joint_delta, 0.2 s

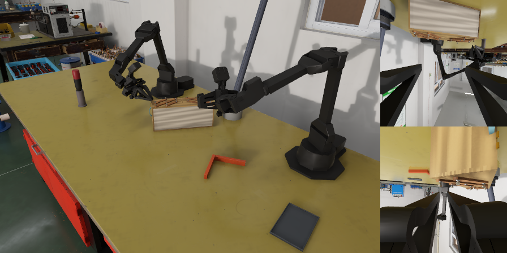R joints 18 21 99 66 84 -125, 384 -167 159, -38 83 -40, -89 -45 -8, 11. L joints 28 5 110 79 74 -113, 315 114 238, -29 -91 -28, 95 -31 2, 66. Camera 1002 781 664, -58 -64 -50, -74 67 1

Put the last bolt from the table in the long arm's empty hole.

R473460542483490585500
